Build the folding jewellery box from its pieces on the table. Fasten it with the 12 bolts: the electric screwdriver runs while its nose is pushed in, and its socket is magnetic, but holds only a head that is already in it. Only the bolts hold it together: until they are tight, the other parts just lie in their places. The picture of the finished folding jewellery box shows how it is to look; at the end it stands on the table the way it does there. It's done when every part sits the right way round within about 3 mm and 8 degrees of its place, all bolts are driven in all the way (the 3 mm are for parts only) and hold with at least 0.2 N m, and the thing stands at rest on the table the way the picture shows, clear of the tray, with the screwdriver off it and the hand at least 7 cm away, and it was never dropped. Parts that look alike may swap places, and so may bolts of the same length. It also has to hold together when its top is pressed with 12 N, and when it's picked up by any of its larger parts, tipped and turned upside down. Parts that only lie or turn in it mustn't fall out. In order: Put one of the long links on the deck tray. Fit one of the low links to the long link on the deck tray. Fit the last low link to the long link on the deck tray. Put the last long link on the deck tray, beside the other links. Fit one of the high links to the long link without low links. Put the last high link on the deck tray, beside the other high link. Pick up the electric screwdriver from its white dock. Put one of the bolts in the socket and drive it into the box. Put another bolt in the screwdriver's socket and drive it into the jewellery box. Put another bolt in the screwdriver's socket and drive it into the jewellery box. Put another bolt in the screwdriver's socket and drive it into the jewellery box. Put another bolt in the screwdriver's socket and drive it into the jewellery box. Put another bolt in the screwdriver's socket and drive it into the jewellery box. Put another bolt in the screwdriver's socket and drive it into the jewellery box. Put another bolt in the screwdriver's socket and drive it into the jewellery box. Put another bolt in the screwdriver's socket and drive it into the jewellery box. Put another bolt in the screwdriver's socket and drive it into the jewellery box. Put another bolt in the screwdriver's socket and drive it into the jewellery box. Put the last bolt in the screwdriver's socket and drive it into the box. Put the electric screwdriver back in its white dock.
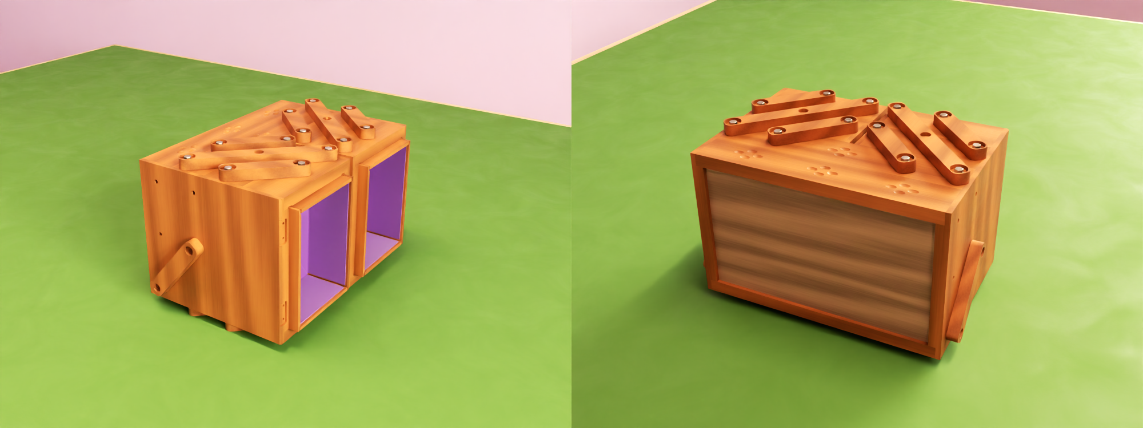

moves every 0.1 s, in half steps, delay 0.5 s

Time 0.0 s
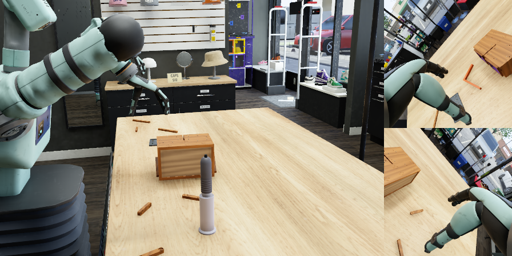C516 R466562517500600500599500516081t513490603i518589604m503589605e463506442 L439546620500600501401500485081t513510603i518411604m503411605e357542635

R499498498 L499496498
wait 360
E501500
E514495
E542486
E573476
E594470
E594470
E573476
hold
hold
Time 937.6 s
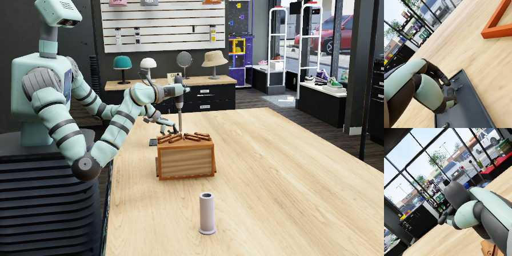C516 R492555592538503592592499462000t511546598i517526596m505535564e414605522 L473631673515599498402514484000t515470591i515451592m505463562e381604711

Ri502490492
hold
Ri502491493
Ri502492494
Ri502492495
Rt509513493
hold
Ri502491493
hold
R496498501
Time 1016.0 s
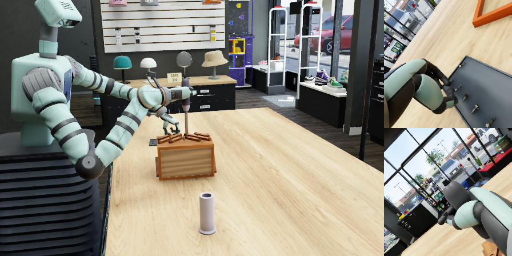C516 R498558594538503592592502462000t511546598i517526596m505535564e416604524 L473631683500600497401500516000t515470591i515451592m506464562e390575731

hold
hold
hold
hold
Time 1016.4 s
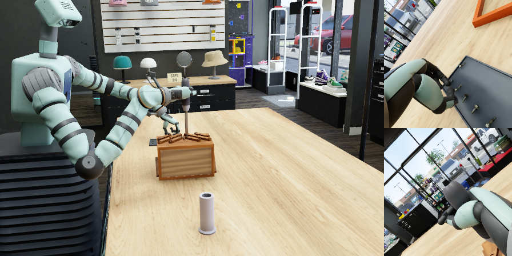C516 R498558594538503592592502462000t511546598i517526596m505535564e416604524 L473631683500600497401500516000t515470591i515451592m506464562e390575731

hold
hold
hold
hold
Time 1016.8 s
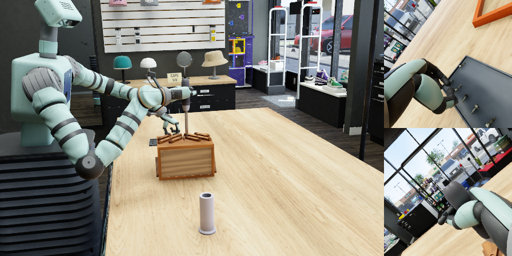C516 R498558594538503592592502462000t511546598i517526596m505535564e416604524 L473631683500600497401500516000t515470591i515451592m506464562e390575731

hold
hold
hold
hold
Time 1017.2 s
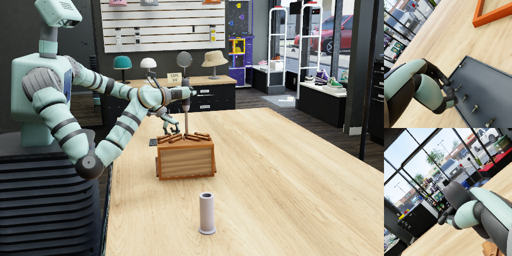C516 R498558594538503592592502462000t511546598i517526596m505535564e416604524 L473631683500600497401500516000t515470591i515451592m506464562e390575731

hold
hold
R500496500
hold
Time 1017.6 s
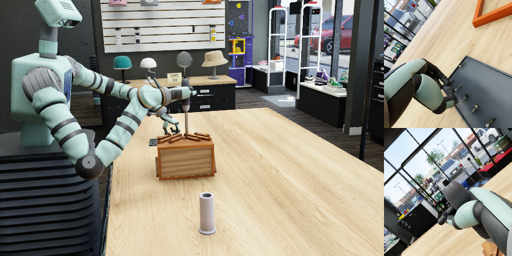C516 R498558594538503592592502462000t511546598i517526596m505535564e416604524 L473631683500600497401500516000t515470591i515451592m506464562e390575731

R498498498
hold
hold
R498496498
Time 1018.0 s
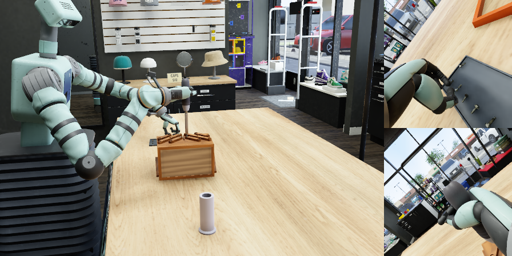C516 R498558594538503592592502462000t511546598i517526596m505535564e416604524 L473631683500600497401500516000t515470591i515451592m506464562e390575731

R497496496
hold
hold
R498496498
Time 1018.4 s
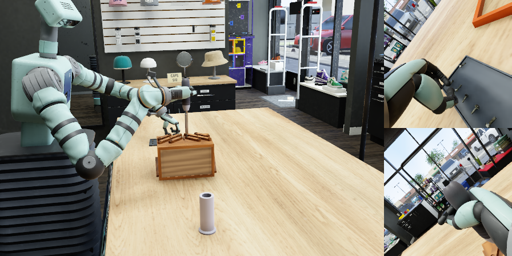C516 R498558594538503592592502462000t511546598i517526596m505535564e416604524 L473631683500600497401500516000t515470591i515451592m506464562e390575731

hold
R497498496
hold
hold
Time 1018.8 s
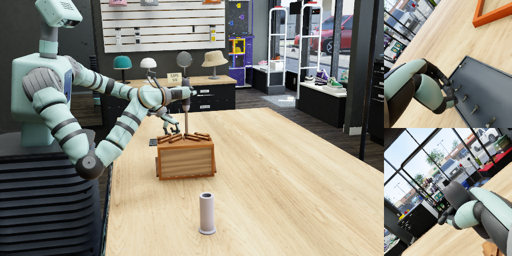C516 R498558594538502592592502462000t511546597i517526596m505535564e416604524 L474631683500600497401500516000t515470591i515451592m506464562e390575731

R500498498
R502498500
hold
R498496502
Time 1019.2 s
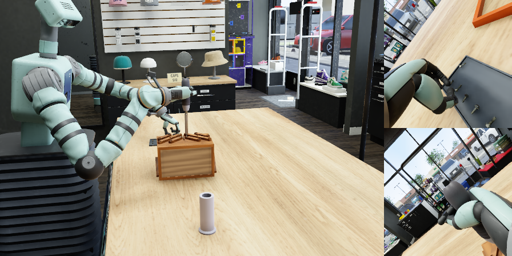C516 R498558593538502592592502462000t511546597i517526596m505535564e416604524 L473631683500600497401500516000t515470591i515451592m506464562e390575731

hold
R496496501
R494496499
hold
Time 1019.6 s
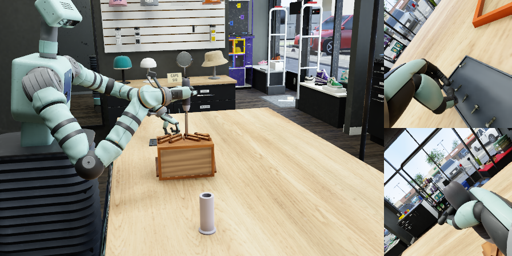C516 R498558593538502592592502462000t511546597i517526596m505535564e416604524 L473631683500600497401500516000t515470591i515451592m506464562e390575731

R494496499
hold
R500498500
hold
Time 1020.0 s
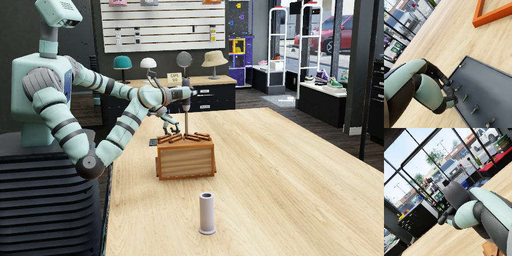C516 R498558594538502592592502461000t511546597i517526596m505535564e416604524 L474631683500600497401500516000t515470591i515451592m506464562e390575731

hold
hold
hold
hold
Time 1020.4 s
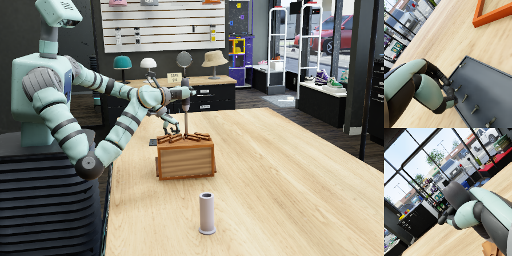C516 R498558594538502592592502462000t511546597i517526596m505535564e416604524 L473631683500600497401500516000t515470591i515451592m506464562e390575731

Re482542586
hold
hold
hold
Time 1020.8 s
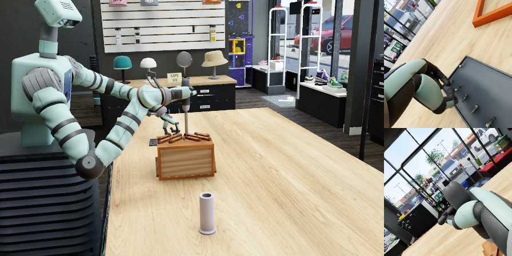C516 R498558594538502592592502462000t511546597i517526596m505535564e416604524 L473631683500600497401500516000t515470591i515451592m506464562e390575731

hold
hold
hold
hold
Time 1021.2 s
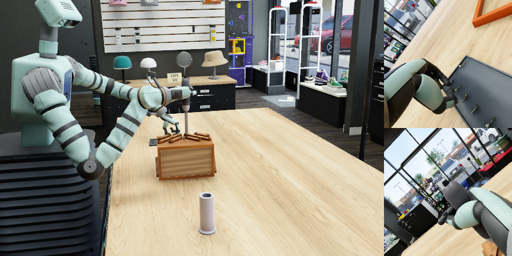C516 R498558594538503592592502462000t511546597i517526596m505535564e414609535 L473631684500600496401500516000t515470591i515451592m506464562e390575731

hold
hold
hold
hold
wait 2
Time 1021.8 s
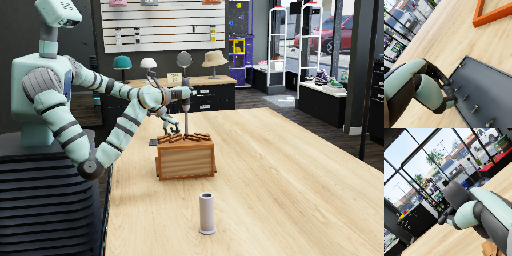C516 R498558594539503592592502461000t511546597i517526596m505535564e414609535 L474631683500600497401500516000t515470591i515451592m506464562e390575731

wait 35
R498496498
hold
hold
hold
R498496500
hold
R498496500
R498496500
hold
R498496500
hold
R498496502
R498498502
hold
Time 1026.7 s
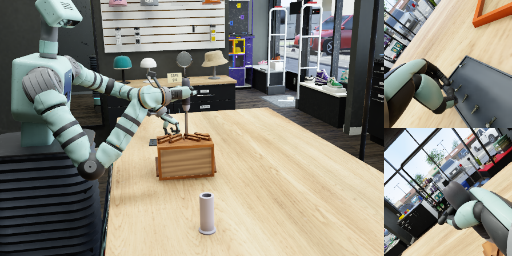C516 R498558594539502592592502461000t511546597i517526596m505535564e414609535 L474631683500600497401500516000t515470591i515451592m506464562e390575731

hold
R498498500
hold
hold
R496496501
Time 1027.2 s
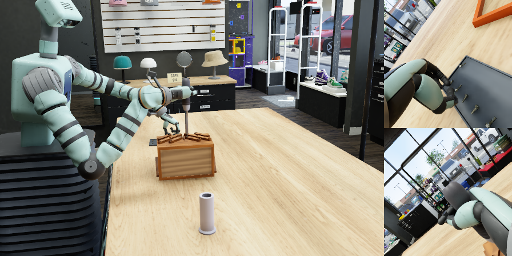C516 R498558594539502592592502461000t511546597i517526596m505535564e414610536 L474631683500600497401500516000t515470591i515451592m506464562e390575731

R494498499
hold
hold
R498496498
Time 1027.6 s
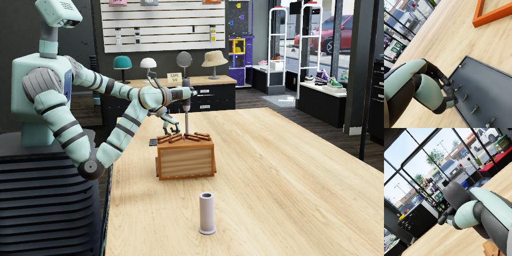C516 R498558594539502592592502461000t511546597i517526596m505535564e414610536 L474631683500600497401500516000t515470591i515451592m506464562e390575731

R499498496
hold
R500496498
R502496500
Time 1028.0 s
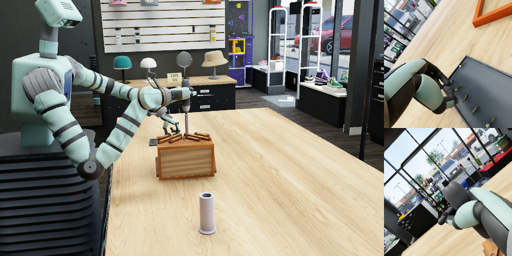C516 R498559594539502592592502461000t511546597i517526596m505535564e414610536 L474631683500600497401500516000t515470591i515451592m506464562e390575731

R500498500
R496498499
R494498499
hold
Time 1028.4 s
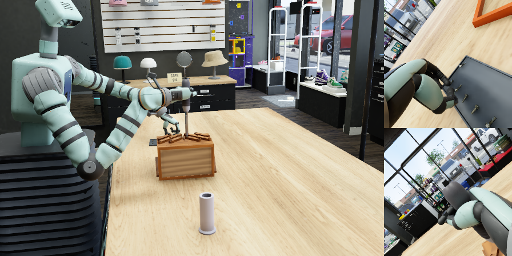C516 R498559594538502592592502462000t511546597i517526596m505535564e414610535 L474631683500600497401500516000t515470591i515451592m506464562e390575731

hold
hold
Re492514554
hold
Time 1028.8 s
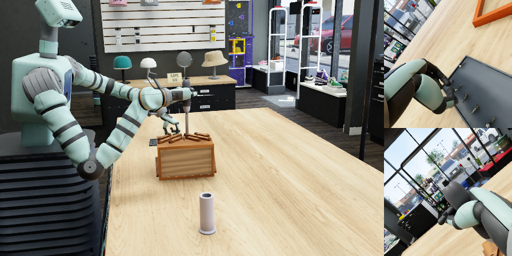C516 R498559594539502592592502461000t511546597i517526596m505535564e413610535 L474631683500600497401500516000t515470591i515451592m506464562e390575731

hold
hold
hold
hold
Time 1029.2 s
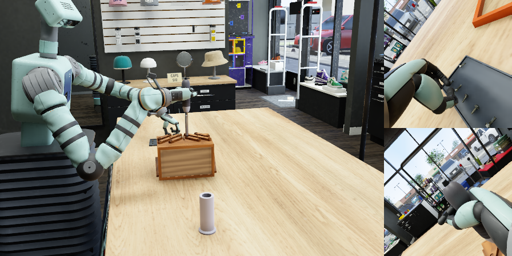C516 R498559594539502592592502461000t511546597i517526596m505535564e412611540 L474631683500600497401500516000t515470591i515451592m506464562e390575731

hold
hold
hold
hold
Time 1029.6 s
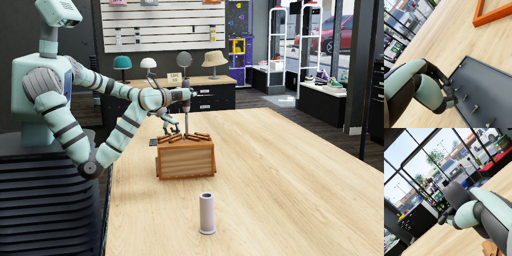C516 R498559594539502592592502461000t511546597i517526596m505535564e412612542 L474631683500600497401500516000t515470591i515451592m506464562e390575731

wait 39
R498500498
R498504498
R498504500
R498506500
hold
hold
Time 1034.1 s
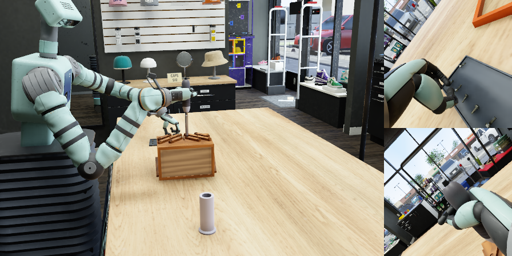C516 R498559594539502592592502461000t511546597i517526596m505535564e412612542 L474631683500600497401500516000t515470591i515451592m506464562e390575731

hold
hold
R500504498
hold
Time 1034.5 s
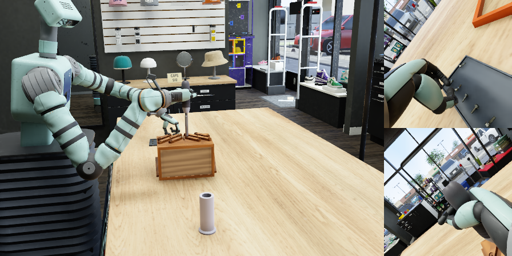C516 R498560594539503592592501461000t511546597i517526596m505535564e411612542 L473631683500600496401500516000t515470591i515451592m506464562e390575731

hold
Ri502493496
hold
hold
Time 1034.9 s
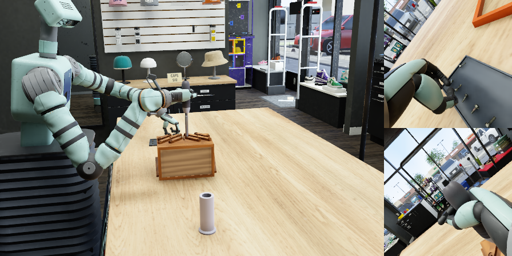C516 R498561594538503592592501461000t511546597i517526596m505535564e411612542 L473631683500600496401500516000t515470591i515451592m506464562e390575731

Ri502492494
R497504496
hold
R500502498
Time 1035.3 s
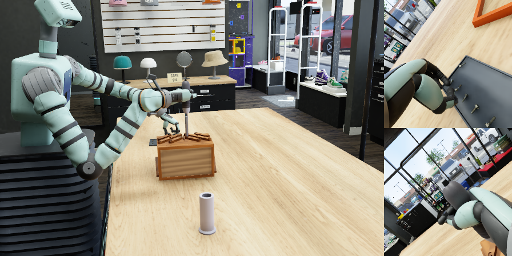C516 R498561594538503592592502461000t511546597i517527597m505535564e411612542 L473631683500600496401500516000t515470591i515451592m506464562e390575731

Ri501493496
R500504498
Ri501493495
Ri502491493
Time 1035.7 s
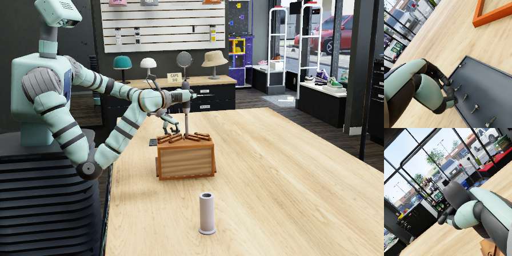C516 R498561594538503592592501461000t511546597i517526596m505535564e411612542 L473631683500600496401500516000t515470591i515451592m506464562e390575731

hold
Ri502492495
R500504498i501493495
hold
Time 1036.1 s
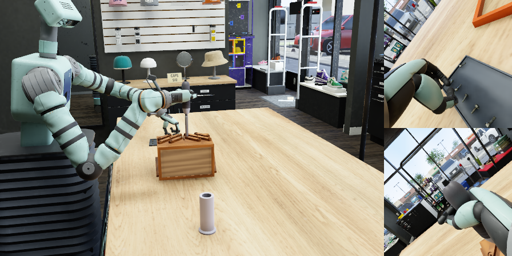C516 R498561594538503592592501461000t511546597i517527597m505535564e411612542 L473631683500600496401500516000t515470591i515451592m506464562e390575731

Ri502492494
hold
R500504498
Ri501493496
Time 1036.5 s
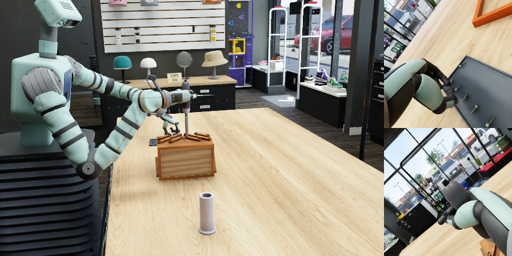C516 R498561594538503592592501461000t511546597i517526597m505535564e411612542 L473631683500600496401500516000t515470591i515451592m506464562e390575731

hold
hold
R500504498i502491493
Ri502490492
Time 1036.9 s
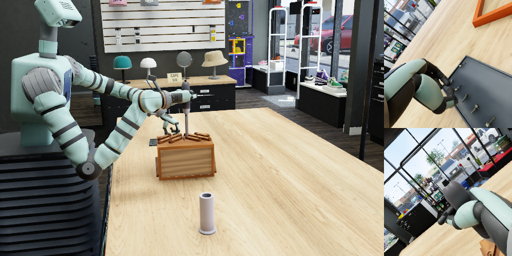C516 R498561594538503592592501461000t511546597i518525596m505535564e411612542 L473631683500600496401500516000t515470591i515451592m506464562e390575731

Ri502491493
Ri502493495
hold
R497504496
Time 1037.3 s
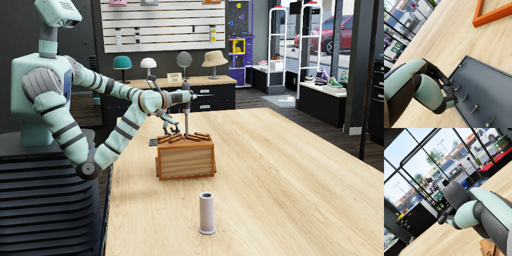C516 R498562594538503592592501461000t511546597i517527597m505535564e411612542 L473631683500600496401500516000t515470591i515451592m506464562e390575731

Ri501493496
hold
Ri502492495
R502504498t509512494i502490493
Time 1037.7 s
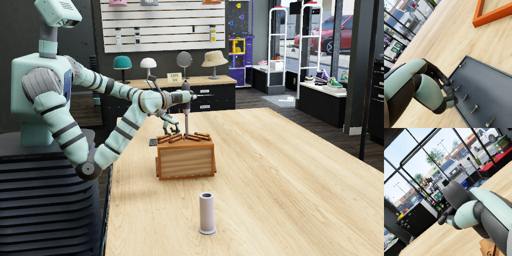C516 R498562594538503592592501461000t511546597i518525596m505535564e411613542 L473631683500600496401500516000t515470591i515451592m506464562e390575731

hold
hold
hold
hold
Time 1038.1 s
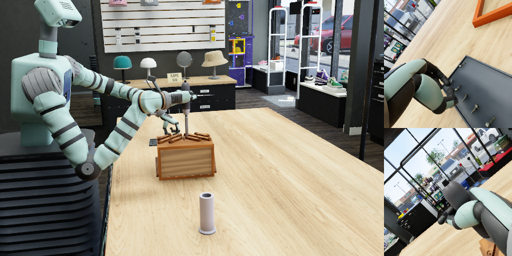C516 R498562594538503592592501462000t511546597i517527598m505535564e410613541 L473631683500600496401500516000t515470591i515451592m506464562e390575731

hold
Ri502490492
hold
Ri502491493e489510534
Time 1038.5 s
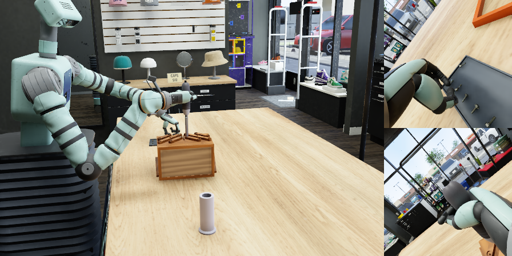C516 R498562594538504592592501461000t511546598i517527597m505535564e410613542 L473631683500600496401500516000t515470591i515451592m506464562e390575731

hold
Rt509513493i501493495
hold
hold
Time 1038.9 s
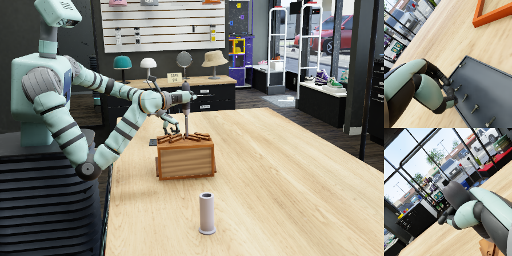C516 R498562594539504592592501461000t511546598i517525596m505535564e410613542 L473631683500600496401500516000t515470591i515451592m506464562e390575731

hold
hold
hold
hold
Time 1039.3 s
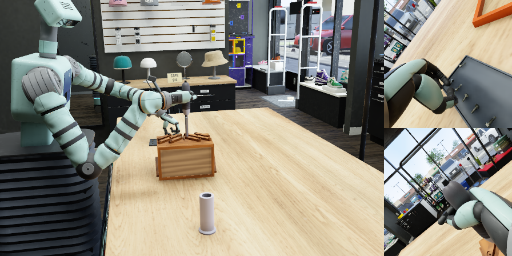C516 R498562594539504592592501461000t511546598i517525596m505535564e410613546 L473631684500600496401500516000t515470591i515451592m506464562e390575731

hold
hold
hold
hold
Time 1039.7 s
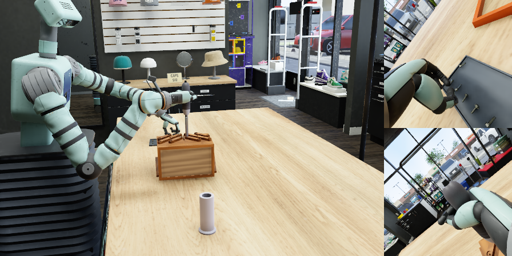C516 R498562594539503592592501461000t511546598i517526596m505535564e410613546 L473631683500600496401500516000t515470591i515451592m506464562e390575731

hold
hold
hold
hold
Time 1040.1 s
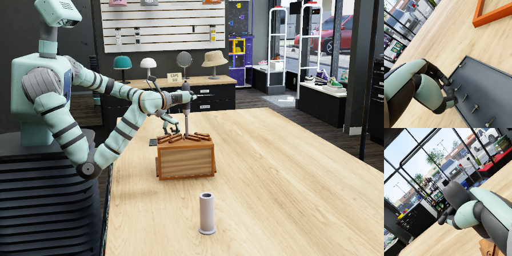C516 R498562594539503592592501461000t511546598i517526596m505535564e410613546 L473631683500600496401500516000t515470591i515451592m506464562e390575731

hold
hold
hold
hold
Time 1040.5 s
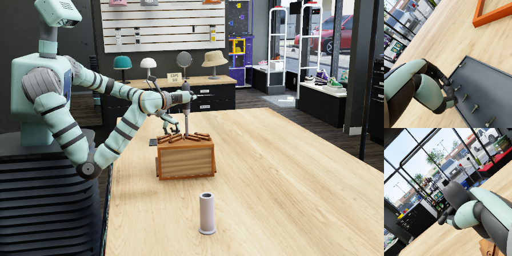C516 R498562594539503592592501461000t511546598i517526596m505535564e410613546 L473631683500600496401500516000t515470591i515451592m506464562e390575731

hold
hold
hold
hold
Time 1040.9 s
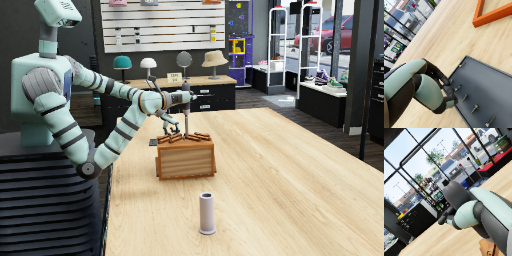C516 R498562594539503592592501461000t511546598i517526596m505535564e410613546 L473631683500600496401500516000t515470591i515451592m506464562e390575731

Ri502492495
L500498498
L499502494500498500500
Ri502491493 L501506490500494500500
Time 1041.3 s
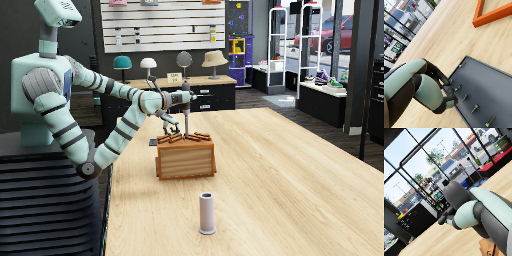C516 R498562594539503592592501461000t511546598i517526596m505535564e410613546 L473631683500600496401500516000t515470591i515451592m506464562e390575731

L502510488500492500500
L502512488500492500500
Ri501493495 L501512490500494500500
L499510496
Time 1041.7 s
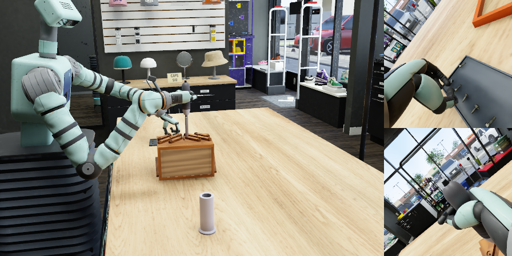C516 R498562594539504592592501461000t511546598i517526597m505535564e410613546 L473631683500600496401500516000t515470591i515451592m506464562e390576731

hold
L498500498
Ri502492495
hold
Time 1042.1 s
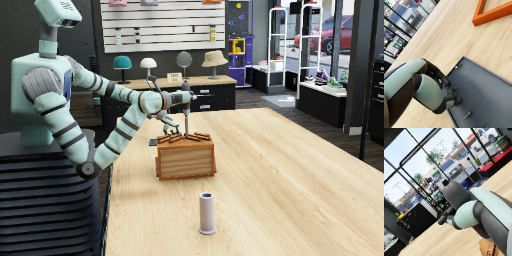C516 R498562594539504592592502461000t511546598i517525596m505535564e410613546 L474634681500600496401500510000t515470591i515451592m506464562e391579728

Ri502492494
hold
hold
Ri501493495
